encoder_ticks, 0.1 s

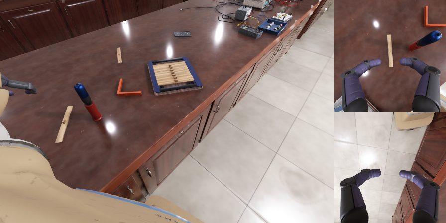R joints 136 37 -128 88 -84 34 50, 414 -366 298, 0 0 -100, 17 99 0, 39, tips 0 -28 130, 0 27 131. L joints 131 28 78 128 81 -2 -127, 183 630 246, 40 29 -87, 58 -81 0, 38, tips 0 28 130, 0 -27 131. Torso joints 480. Base. Head 28 50. Camera 90 37 585, 56 30 -77, 47 -88 0
3598,2473,590,3050,1095,2438,2622,39,0,-28,130,0,27,131,3534,2370,2930,3507,2964,2020,606,38,0,28,130,0,-27,131,480,0,0,2048,2367,2618

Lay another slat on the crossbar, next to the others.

3598,2472,589,3049,1095,2439,2622,39,0,-28,130,0,27,131,3534,2371,2932,3504,2964,2022,616,38,0,29,130,0,-27,130,480,0,0,2048,2367,2618
